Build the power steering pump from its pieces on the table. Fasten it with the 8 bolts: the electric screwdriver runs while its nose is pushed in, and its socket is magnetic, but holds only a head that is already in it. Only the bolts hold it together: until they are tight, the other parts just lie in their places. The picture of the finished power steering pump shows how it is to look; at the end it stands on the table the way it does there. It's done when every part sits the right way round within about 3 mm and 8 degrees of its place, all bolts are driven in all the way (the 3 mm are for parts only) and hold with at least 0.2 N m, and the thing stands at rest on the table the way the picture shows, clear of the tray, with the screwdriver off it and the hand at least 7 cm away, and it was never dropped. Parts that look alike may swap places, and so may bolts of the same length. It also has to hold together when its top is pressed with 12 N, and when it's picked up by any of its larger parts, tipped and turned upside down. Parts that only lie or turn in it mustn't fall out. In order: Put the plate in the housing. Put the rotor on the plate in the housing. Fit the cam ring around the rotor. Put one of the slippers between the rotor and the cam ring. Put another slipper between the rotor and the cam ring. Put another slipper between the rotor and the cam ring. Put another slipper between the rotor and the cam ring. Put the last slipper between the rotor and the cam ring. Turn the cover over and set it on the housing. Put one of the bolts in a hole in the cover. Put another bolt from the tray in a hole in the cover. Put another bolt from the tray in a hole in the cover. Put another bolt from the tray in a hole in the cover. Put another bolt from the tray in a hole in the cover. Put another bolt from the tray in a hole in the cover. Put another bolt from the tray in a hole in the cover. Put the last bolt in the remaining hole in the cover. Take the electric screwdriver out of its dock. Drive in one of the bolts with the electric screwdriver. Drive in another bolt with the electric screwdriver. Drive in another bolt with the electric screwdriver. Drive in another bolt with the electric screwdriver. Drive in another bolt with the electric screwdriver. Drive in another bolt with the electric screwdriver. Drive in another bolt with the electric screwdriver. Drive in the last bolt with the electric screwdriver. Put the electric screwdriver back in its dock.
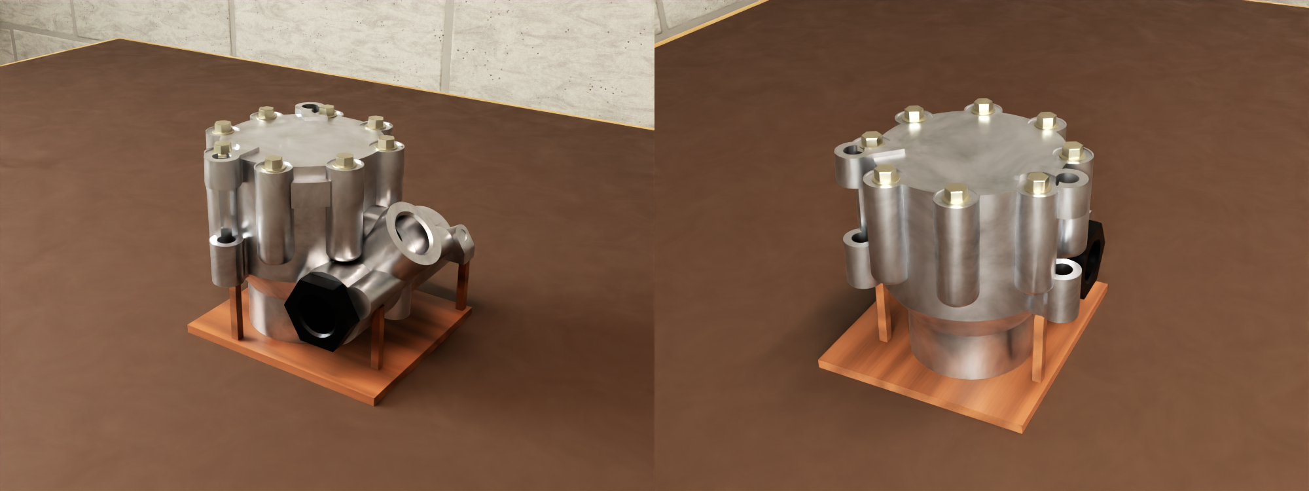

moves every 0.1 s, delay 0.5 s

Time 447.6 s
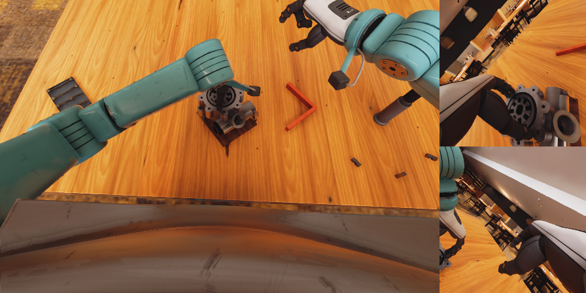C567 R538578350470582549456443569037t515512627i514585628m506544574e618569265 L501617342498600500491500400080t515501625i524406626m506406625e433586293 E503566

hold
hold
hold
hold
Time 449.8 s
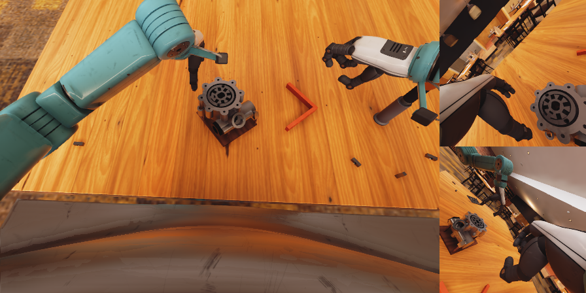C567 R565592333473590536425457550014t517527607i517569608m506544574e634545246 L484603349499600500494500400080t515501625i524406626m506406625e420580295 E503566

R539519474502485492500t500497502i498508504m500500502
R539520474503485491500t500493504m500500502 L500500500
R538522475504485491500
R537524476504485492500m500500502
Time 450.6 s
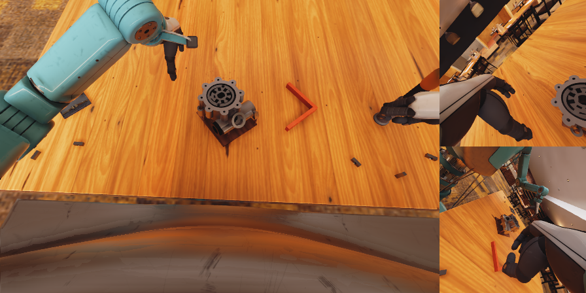C567 R598606312481593531403477510006t517532605i518561607m506544573e636535234 L472600354499600500496500400080t515501625i524406626m506406625e412577294 E503566

R526535483505486493500
R520535486505488494500
R515532489504490495500
R511527492503493497500
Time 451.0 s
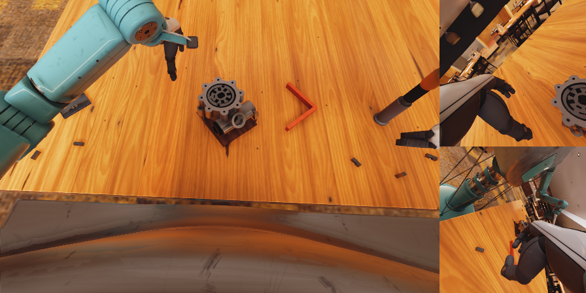C567 R614616302485593534401488488010t518529606i518565608m506544574e636536234 L472600353499600500496500400080t515501625i524406626m506406625e412578294 E503566

R507520496502496498500
R503513499501498498500
R501507500
hold
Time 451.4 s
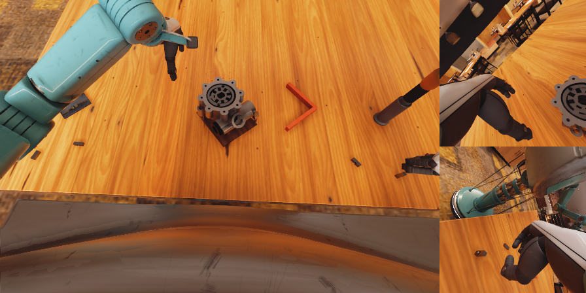C567 R625631294486591538405499468010t518529606i518565608m506544574e635542236 L472600353499600500496500400080t515501625i524406626m506406625e412578294 E503566

hold
hold
hold
hold
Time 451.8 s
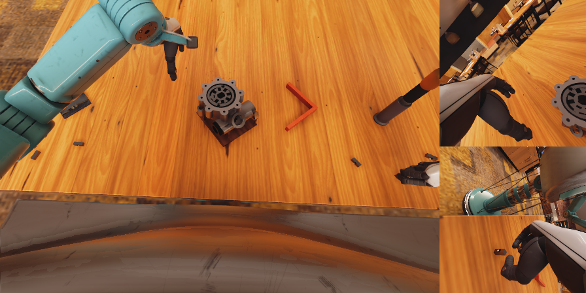C567 R628640292485590540408503461010t518529606i518565608m506544574e634548238 L472600353499600500496500400080t515501625i524406626m506406625e412578294 E503566

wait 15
R500501500
R500503500500499501500
R500505500
R500508501500499501500
R501509501499498500500
R501509501499498500500
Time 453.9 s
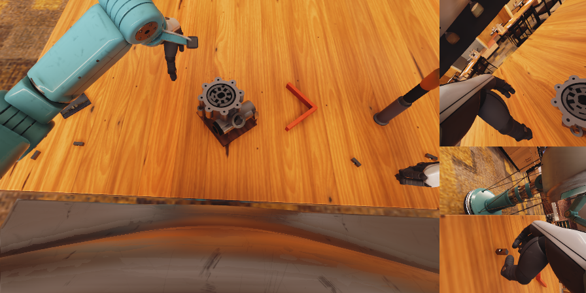C567 R628640292486591540408503461010t518529606i518565608m506544574e634549238 L472600353499600500496500400080t515501625i524406626m506406625e412578294 E503566

R500507501
R500505500500499500500
R501503500
hold
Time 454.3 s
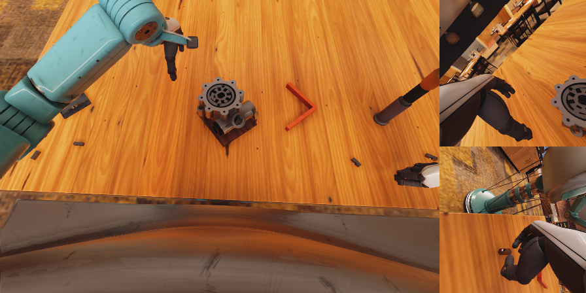C567 R628643292484590540409502459010t518529606i518565608m506544574e633551239 L472600353499600500496500400080t515501625i524406626m506406625e412578294 E503566

hold
Rt500502500i500498500
Rt500505500i501495500
hold
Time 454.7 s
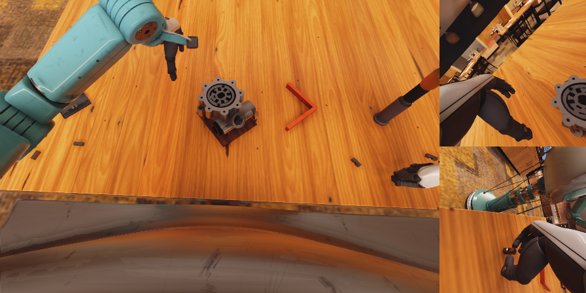C567 R628646293483591539410502457010t518529606i518565608m506544574e632554241 L472600353499600500496500400080t515501625i524406626m506406625e412578294 E503566

Ri501495500
Rt500502500i500495500
Ri500495500
Rt500502500i500495500
Rt500503500i500499500
Rt500500499i500499499m500500499
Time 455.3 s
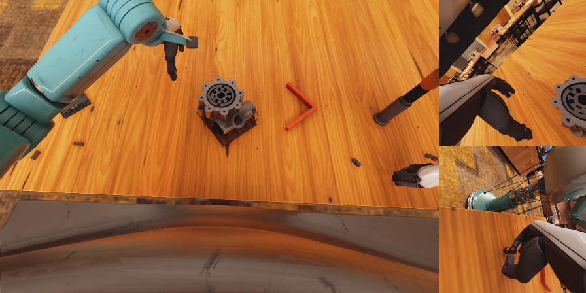C567 R628646293484591539410502457005t518532606i518561608m506544574e632555241 L472600353499600500496500400080t515501625i524406626m506406625e412578294 E503566

Rt501502498i501497498m500500497
Ri501495497
Rt500504498i501495498m500500497
Rm500500497
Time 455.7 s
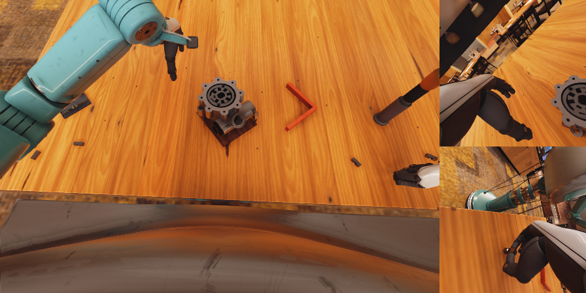C567 R628646293484591539410502457000t518534607i518556608m506544574e632555241 L472600353499600500496500400080t515501625i524406626m506406625e412578294 E503566

Rm500500497
Rt501504499i501496498m500500497
Ri501495498m500500497
Rm500500497
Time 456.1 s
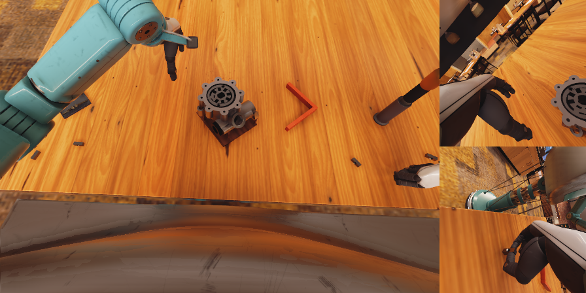C567 R628646293484591539410502457000t518535606i519555607m506544572e632555241 L472600353499600500496500400080t515501625i524406626m506406625e412578294 E503566

Rm500500497
Rt500505498m500500497
R500498500
R500496500m500501498
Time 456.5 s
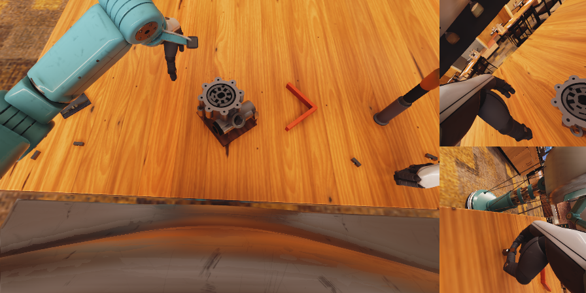C567 R628646293484591539410502457000t518535606i519555608m506544568e632555241 L472600353499600500496500400080t515501625i524406626m506406625e412578294 E503566

R500492500
R500490500
R499490500
R500493500500500501500t501504498
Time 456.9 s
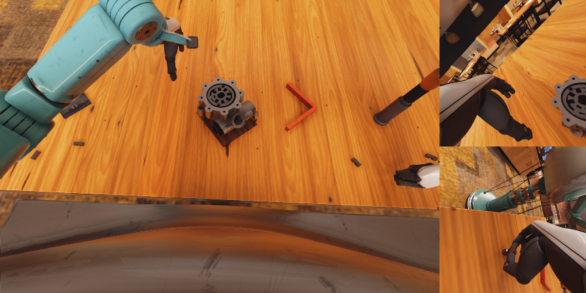C567 R628646293484591539410502457000t518535606i519554608m506544565e632555241 L472600353499600500496500400080t515501625i524406626m506406625e412578294 E503566

R500496500
hold
hold
hold
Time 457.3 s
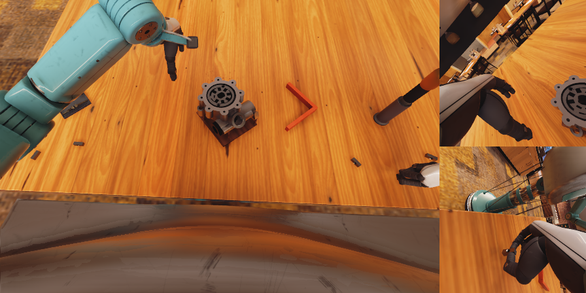C567 R628643293484591539410502457000t517535606i519554608m506545563e633552240 L472600353499600500496500400080t515501625i524406626m506406625e412578294 E503566

hold
hold
hold
Ri500495497
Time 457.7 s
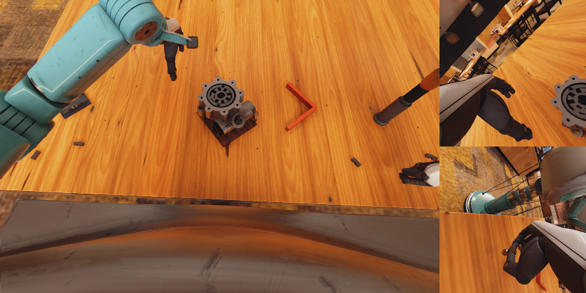C567 R628641293483591539410501457000t518535606i519554608m506545563e633551240 L472600353499600500496500400080t515501625i524406626m506406625e412578294 E503566

hold
hold
hold
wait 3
Rt501504499
